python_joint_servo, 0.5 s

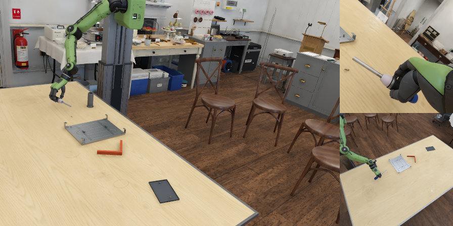R joints -27 46 69 -40 98, 217 -613 835, 1 -5 -100, 26 -96 5, 26, tips 16 28 123, 24 69 125, 7 70 125, -10 43 56. Torso joints 902. Base. Camera 2032 -1304 1657, -67 63 -40, 63 76 15
arm.servo_j([-0.476, 0.799, 1.207, -0.691, 1.705])
arm.gripper.move(0.026)
arm.move_thumb(0.016, 0.028, 0.123)
arm.move_index(0.024, 0.069, 0.125)
arm.move_middle(0.007, 0.070, 0.125)
arm.move_ring(-0.010, 0.043, 0.056)
torso.move(0.902)
base.move(0.000, 0.000, 0.000)

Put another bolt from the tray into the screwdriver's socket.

arm.servo_j([-0.534, 0.782, 1.084, -0.560, 1.750])
arm.gripper.move(0.011)
arm.move_thumb(0.018, 0.053, 0.114)
arm.move_index(0.022, 0.056, 0.122)
arm.move_middle(0.006, 0.057, 0.120)
arm.move_ring(-0.010, 0.042, 0.056)
